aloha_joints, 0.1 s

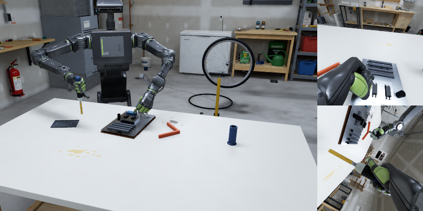R joints 68 58 -84 101 1 -14 -5, 636 -225 987, 95 -15 -26, 14 99 -4, 0, tips 65 97 78, 21 30 72, 5 29 62, -11 28 57, -27 37 70. L joints 75 30 -96 58 118 -31 14, 638 91 858, -17 -61 -77, -98 15 10, 0, tips 21 -44 80, 17 -47 124, 6 -44 74, -10 -40 66, -22 -38 60. Torso joints 424. Base. Camera 2136 -66 1476, -92 18 -36, 19 98 0
[1.303, 0.524, -1.670, 1.018, 2.068, -0.533, 0.237, 0.00, 0.021, -0.044, 0.080, 0.017, -0.047, 0.124, 0.006, -0.044, 0.074, -0.010, -0.040, 0.066, -0.022, -0.038, 0.060, 1.191, 1.016, -1.466, 1.759, 0.016, -0.245, -0.085, 0.00, 0.065, 0.097, 0.078, 0.021, 0.030, 0.072, 0.005, 0.029, 0.062, -0.011, 0.028, 0.057, -0.027, 0.037, 0.070, 0.424, 0.000, 0.000, 0.000]

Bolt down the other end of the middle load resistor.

[1.297, 0.528, -1.661, 1.011, 2.075, -0.539, 0.224, 0.00, 0.022, -0.044, 0.080, 0.017, -0.047, 0.124, 0.006, -0.043, 0.075, -0.010, -0.040, 0.065, -0.022, -0.038, 0.060, 1.208, 1.008, -1.482, 1.761, 0.029, -0.254, -0.090, 0.01, 0.064, 0.096, 0.080, 0.021, 0.030, 0.069, 0.005, 0.031, 0.059, -0.011, 0.030, 0.054, -0.027, 0.039, 0.068, 0.424, -0.016, -0.043, -0.089]
